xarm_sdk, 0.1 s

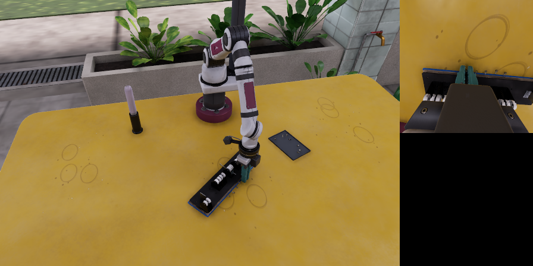R 420 27 12, 0 1 -100, 65 -76 0, 6. Camera 1053 -237 860, -73 11 -68, 18 98 -2
arm.set_servo_cartesian([419.8, 27.1, 12.1, -179.8, -0.3, 40.3])
arm.set_gripper_position(68)

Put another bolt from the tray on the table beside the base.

arm.set_servo_cartesian([420.0, 27.1, 11.4, -179.8, -0.3, 40.3])
arm.set_gripper_position(121)
